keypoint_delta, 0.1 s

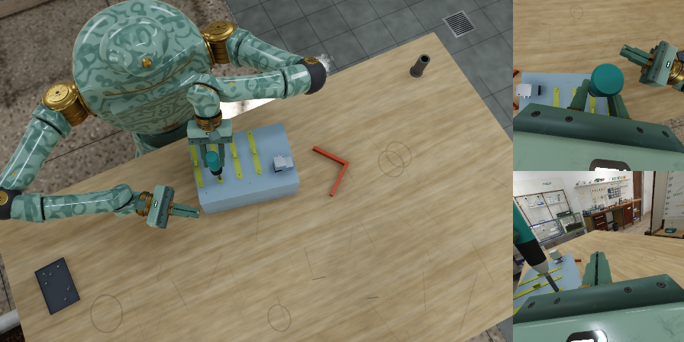R -172 1157 265, 98 3 -17, -17 1 -99, 2. L -117 1084 389, 4 83 -55, -100 1 -4, 33. Base. Camera 1384, 0 95 32, 100 0 0

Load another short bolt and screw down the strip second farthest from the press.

R500500500499500495501500504 L500502500530498500467500498
